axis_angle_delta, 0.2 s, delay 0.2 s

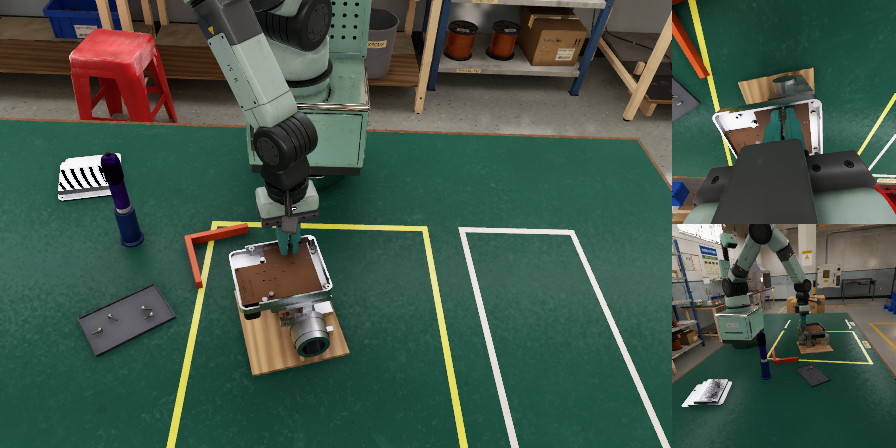R 398 -25 143, 0 1 -100, -27 96 1, 8. Camera 1090 14 869, -72 4 -70, 1 100 5

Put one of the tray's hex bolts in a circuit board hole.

position: 0.0 0.0 -0.5; gripper: 0.7
